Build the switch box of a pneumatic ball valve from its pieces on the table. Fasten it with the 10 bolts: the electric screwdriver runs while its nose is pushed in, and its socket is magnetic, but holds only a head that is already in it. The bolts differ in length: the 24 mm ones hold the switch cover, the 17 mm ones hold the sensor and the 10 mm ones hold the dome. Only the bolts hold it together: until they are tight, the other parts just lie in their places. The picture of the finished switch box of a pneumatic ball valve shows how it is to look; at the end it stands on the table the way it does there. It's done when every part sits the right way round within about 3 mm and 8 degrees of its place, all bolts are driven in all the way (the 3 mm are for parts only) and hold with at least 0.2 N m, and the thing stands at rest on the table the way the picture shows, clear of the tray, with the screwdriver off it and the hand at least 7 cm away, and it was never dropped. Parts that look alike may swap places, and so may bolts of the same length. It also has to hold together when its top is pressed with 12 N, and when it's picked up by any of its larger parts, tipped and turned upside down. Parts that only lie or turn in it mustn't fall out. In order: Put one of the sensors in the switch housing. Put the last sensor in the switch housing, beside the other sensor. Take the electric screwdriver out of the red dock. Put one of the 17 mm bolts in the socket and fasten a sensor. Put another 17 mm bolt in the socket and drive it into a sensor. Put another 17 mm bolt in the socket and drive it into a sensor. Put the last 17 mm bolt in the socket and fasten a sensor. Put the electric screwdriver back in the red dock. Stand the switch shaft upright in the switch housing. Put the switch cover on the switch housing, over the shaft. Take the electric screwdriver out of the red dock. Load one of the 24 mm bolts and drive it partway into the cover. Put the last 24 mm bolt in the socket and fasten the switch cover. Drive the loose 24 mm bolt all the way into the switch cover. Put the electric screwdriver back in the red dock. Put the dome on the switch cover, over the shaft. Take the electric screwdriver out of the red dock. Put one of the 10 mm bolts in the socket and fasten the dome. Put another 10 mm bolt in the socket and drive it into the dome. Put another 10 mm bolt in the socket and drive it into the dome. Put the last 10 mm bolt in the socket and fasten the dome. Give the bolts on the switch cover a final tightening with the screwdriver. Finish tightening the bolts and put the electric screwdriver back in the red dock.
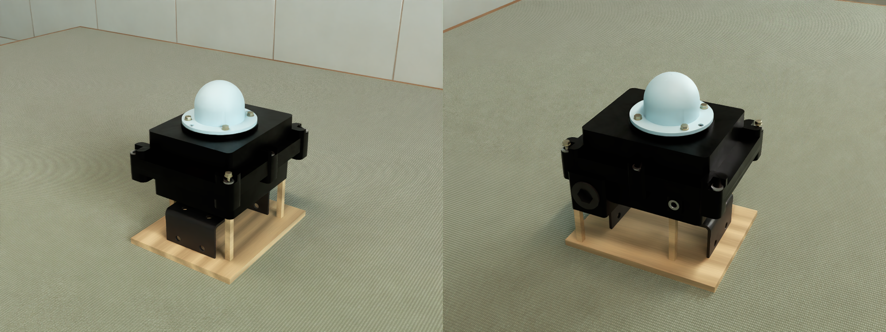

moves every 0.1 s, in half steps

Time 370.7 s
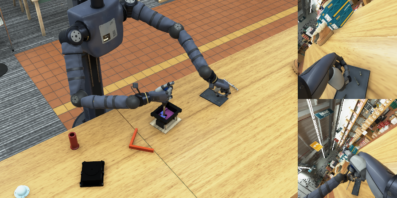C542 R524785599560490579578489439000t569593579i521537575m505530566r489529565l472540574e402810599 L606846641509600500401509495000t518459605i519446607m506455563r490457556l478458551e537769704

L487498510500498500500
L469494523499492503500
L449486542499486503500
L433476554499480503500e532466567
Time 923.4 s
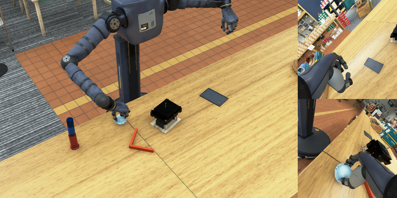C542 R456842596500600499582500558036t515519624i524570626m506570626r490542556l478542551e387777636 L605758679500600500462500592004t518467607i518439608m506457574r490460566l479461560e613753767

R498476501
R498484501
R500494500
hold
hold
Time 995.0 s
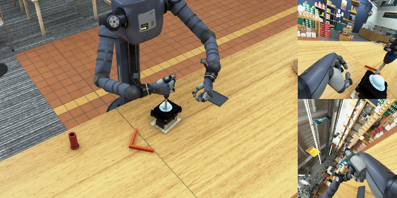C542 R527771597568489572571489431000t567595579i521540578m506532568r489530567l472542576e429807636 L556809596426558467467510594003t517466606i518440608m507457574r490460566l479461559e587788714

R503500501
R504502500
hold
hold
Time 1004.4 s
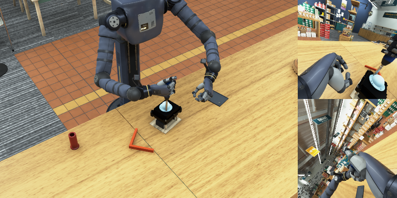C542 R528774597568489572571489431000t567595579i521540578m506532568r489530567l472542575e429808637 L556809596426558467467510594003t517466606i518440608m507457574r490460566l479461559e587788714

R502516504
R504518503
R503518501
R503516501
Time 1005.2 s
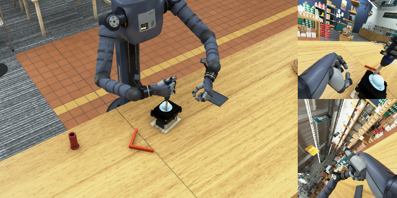C542 R529775598568491572571488431000t567594579i521540578m506532568r489530567l472542575e430808637 L556809596426558467467510594003t517466606i518440608m507457574r490460566l479461559e587788714

hold
hold
hold
R501516497e519518517
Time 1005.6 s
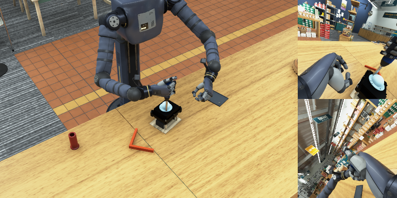C542 R529775598568491572571488431000t567594579i521540578m506532568r489530567l472542575e430808637 L556809596426558467467510594003t517466606i518440608m507457574r490460566l479461559e587788714

L507504501t500499500i500501500
L519514508500504496500t500497499i500503499m500500498r500500498l500499499
R501516497 L536524520501510488500t501496499i501504499m500500497r500500497l500500497
L550528536500514482500m500500497r500500497
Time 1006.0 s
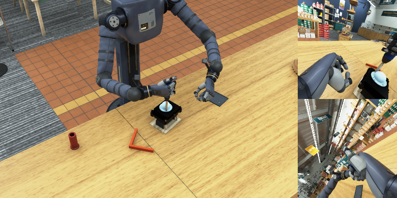C542 R529776598568491572571488431000t567594579i521540578m506532568r489530567l472542575e432810639 L560811599427561470471512595000t518464605i518442607m507456572r490460565l479461558e588789716

R501516497 L560532547499518478500t500501501i500499501m499500502r500500502l500500501
R502518499 L561534549497522475500m499500502r500500502l500500502
L561532544499522474500m500500502r500500502
L561532540499522474500m500500501r500500501l500500501
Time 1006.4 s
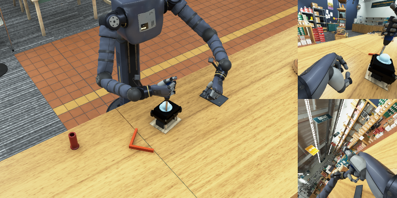C542 R529776598568492572571488431000t567594579i521540578m506532568r489530567l472542575e432810639 L573818610436574479488517598001t518465606i519441608m506457573r490460565l479461559e592789722

L560532538498522472500e517486512
L559532541498522472500
L555532542498522472500
L552538540500522471500
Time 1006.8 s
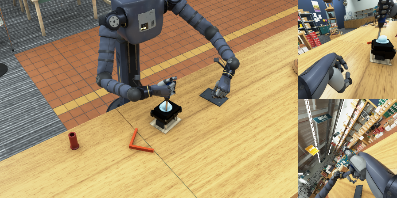C542 R529776598568492572571488431000t567594579i521540578m506532568r489530567l472542575e432810639 L586826620450585487508519598001t518465606i519441608m506457574r490460566l479461559e595787725

L552546535500522471500
L553552537498524472500
R501516497 L549558539499522474500
L539564537500520476500
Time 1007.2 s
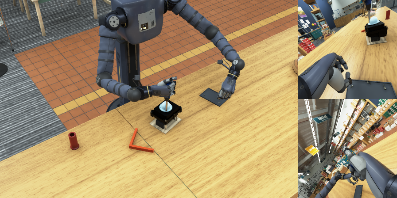C542 R529776598568491572571488431000t567594579i521540578m506532568r489530567l472542575e432810639 L598837629467594493528517595001t518465606i519441608m506457574r490460566l479461559e596787726

R501516497 L528564527500516480500
L514554511499508489500
L505536502
Ri500499495m499501494r500501495l500499498 L501516497
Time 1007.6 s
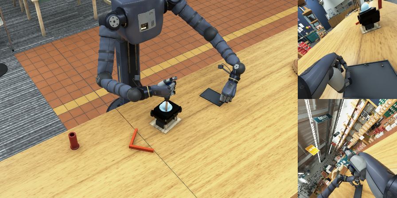C542 R529776598568492573572488432000t567594579i521539577m506531568r489530567l472542575e432810639 L602848633475597495536514592001t518465606i519441608m506457574r490460566l479461559e594790726

hold
hold
Rl500499497
R501516497
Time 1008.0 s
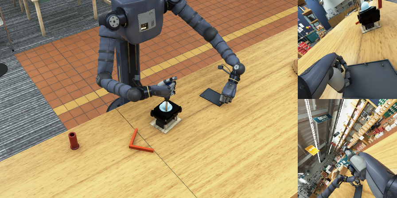C542 R529776598568492572571488431000t567594579i521539577m505531568r489530567l472541575e432810639 L602848633475597495536514592001t518465606i519441608m506457574r490460566l479461559e594790725

hold
R499512494
R498504490
R497486493
R498474496
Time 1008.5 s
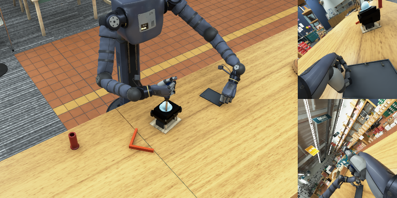C542 R529774597568490572572490431000t567594579i521539577m505531568r489530567l472541575e432810638 L602849632475597495536514592001t518465606i519441608m506457574r490460566l479461559e594790725

R497474499
R496478502
hold
hold
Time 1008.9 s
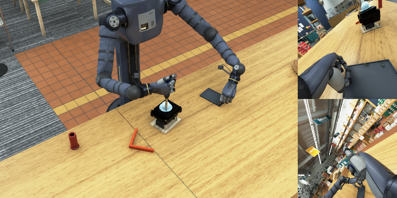C542 R528771597568489572571489431000t567594579i521539577m505531568r489530567l472541575e432809637 L602849632475597495536514592001t518465606i519441608m506457574r490460566l479461559e594790725

L500502500
hold
hold
hold
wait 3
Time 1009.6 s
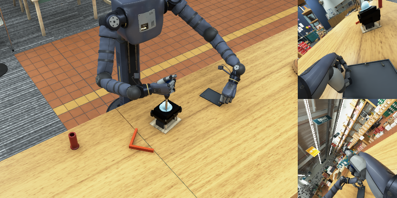C542 R528771597568489572571489431000t567594579i521539577m505531568r489530567l472541575e432809637 L602849632475597495536514592001t518465606i519441608m506457574r490460566l479461559e594790725

hold
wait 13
L500508500499502498500
L499516498
L497518499
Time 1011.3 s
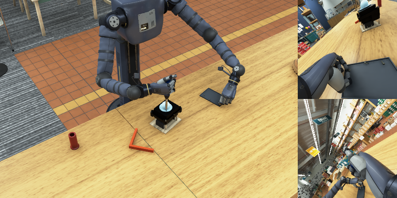C542 R528771597568489572571489431000t567594579i521539577m505531568r489530567l472541575e432809637 L602851632476597495537514592001t518465606i519441608m506457574r490460566l479461559e593790724

L497514499500502500500
L498510501
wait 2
Li500501499
Lt500498500i500503498m500500498r500500498l500500498
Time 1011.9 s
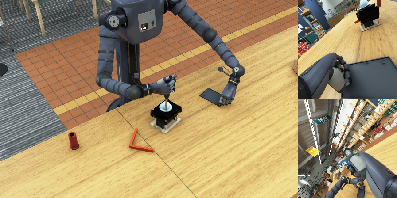C542 R528771597568489572571489431000t567594579i521539577m505531568r489530567l472541575e432809637 L602852632476597495538514592000t518464605i519441608m506457574r490460566l479461559e592790723

Lm500500497r500500497
Lm500500497r500500497l501500497
Li500501500m500500497r500500497l501499497
Lm500500497r500500497
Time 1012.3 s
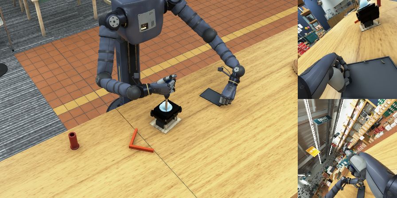C542 R528771597568489572571489431000t567594579i521539577m505531568r489530567l472541575e432809637 L602852632476597495538514592000t518462604i519444606m506457571r490460563l479461556e592790723

Li500501500m500500497r500500497l500499498
Li500501500m500500497r500499498
Lm500499498
Lt499500501r500499499
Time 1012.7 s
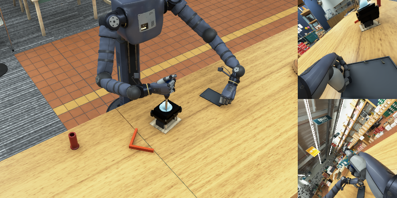C542 R528771597568489572571489431000t567594579i521539577m505531568r489530567l472541575e432809637 L602852632476597495538514592000t518462604i519445606m506456567r490459560l479460554e592790723

Li500501500l500500499
Lt500499501
hold
hold
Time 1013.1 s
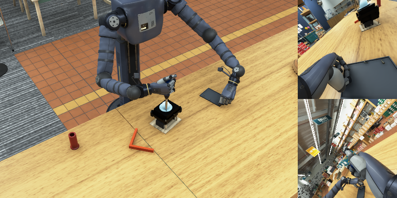C542 R528771597568489572571489431000t567594579i521539577m505531568r489530567l472541575e432809637 L602852632476597495538514592000t518461604i519446606m506456566r490459559l479460553e592790723

Li500501500
hold
hold
Lt499499501
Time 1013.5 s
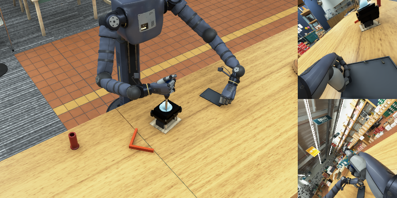C542 R528771597568489572571489431000t567594579i521539577m505531568r489530567l472541575e432809637 L602852632476597495538514592000t518460604i519446607m506456566r490459559l479460553e592790723

hold
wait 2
L501504502t500500501
hold
Li500502499
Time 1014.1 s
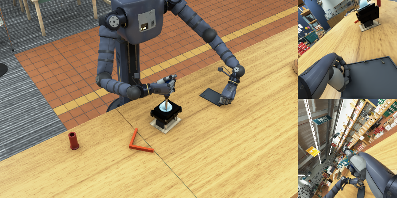C542 R528771597568489572571489431000t567594579i521539577m505531568r489530567l472541575e432809637 L602852632476597495538514591000t518460604i519445607m506456566r490459559l479460553e592790723

hold
hold
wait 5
L501502502
hold
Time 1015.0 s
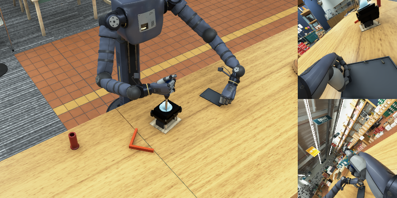C542 R528771597568489572571489431000t567594579i521539577m505531568r489530567l472541575e432809637 L602852632476597495538514591000t518460604i519446607m506456566r490459559l479460553e592790723

hold
hold
hold
hold
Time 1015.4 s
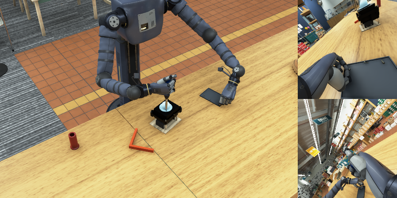C542 R528771597568489572571489431000t567594579i521539577m505531568r489530567l472541575e432809637 L602852632476597495538514591000t518460604i519446607m506456566r490459559l479460553e592790723

hold
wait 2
L500498500
L500492500
L501486502t500499500
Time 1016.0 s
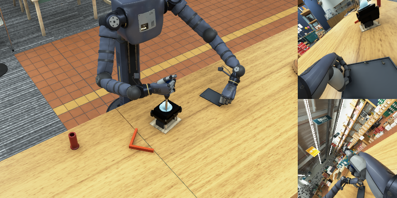C542 R528771597568489572571489431000t567594579i521539577m505531568r489530567l472541575e432809637 L602851632476597495538514592000t518460605i519446607m506456566r490459559l479460553e592790723

L501484502
L499482503e514490511
L498504501e499502498
Li500502500
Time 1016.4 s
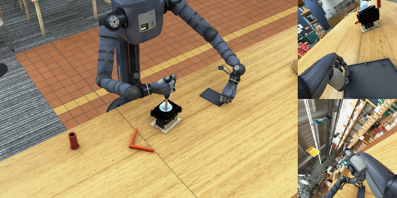C542 R528771597568489572571489431000t567594579i521539577m505531568r489530567l472541575e432809637 L602850632476597495538514592000t518459605i519446607m506456566r490459559l479460553e593789724

hold
Lt500499500
L500498500
Lt500498500
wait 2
Lt500498499i501502499
hold
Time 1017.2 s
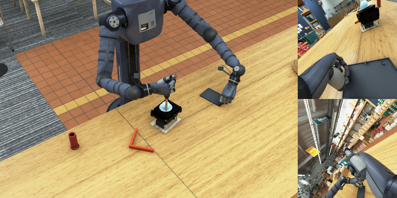C542 R528771597568489572571489431000t567594579i521539577m505531568r489530567l472541575e432809637 L602850632476597495538514592000t518459606i519447607m506456566r490459559l479460553e593790724

hold
hold
Li500502499
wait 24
L500492500500498500500t500499499i500501499m500500501l500500501
L498482501500496500500t500503500i500498500m500501504r500500502l500500502
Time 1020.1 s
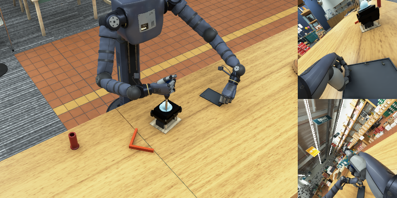C542 R528771597568489572571489431000t567594579i521539577m505531568r489530567l472541575e432809637 L602850632476597495537514592000t518459605i519447607m506456567r490459559l479460554e593790724

L497480504500492500500t500506501i499495501m500501505r500501505l500501505
L495484504500486500500i499494501m500499504r500500504l500501505
L495496503500488500500m500499503r499499503
L495512504m500500502r500500502
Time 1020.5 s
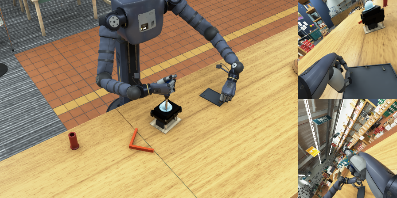C542 R528771597568489572571489431000t567594579i521539577m505531568r489530567l472541575e432809637 L602847632476597493530514594001t518464606i519441608m506456572r490459564l478461559e595790730

L496514502m500500502
Lr500501501
L500500500m500500501r500501501
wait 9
L500500500
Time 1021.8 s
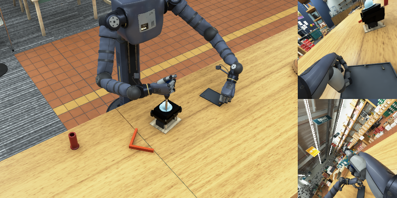C542 R528771597568489572571489431000t567594579i521539577m505531568r489530567l472541575e432809637 L601849632476597493530514594002t518465606i518440608m506456574r490460566l478461559e594791729

L502508499500498500500
L504514498500496500500
L503518501
L501516502
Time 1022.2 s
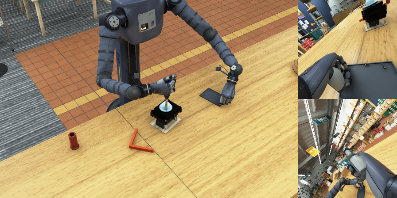C542 R528771597568489572571489431000t567594579i521539577m505531568r489530567l472541575e432809637 L602851632476597493528514595002t518465606i518440608m506456574r490460566l478461559e593792729

hold
L498508501t499501501
Lt499499501i500503499
Lt499500500m500500499r500500499
Lt500499500i501504498m500500497r500500497l501500498
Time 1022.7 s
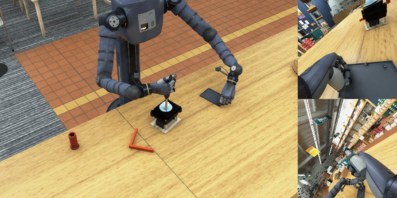C542 R528771597568489572571489431000t567594579i521539577m505531568r489530567l472541575e432809637 L602852632476597493528514595000t518463605i518442608m506456574r490460566l478461559e593792728

Lt500499500
Li500502499m500500497r500500497l501500497
Lm500500497r500500497
Lm500500497l500500498
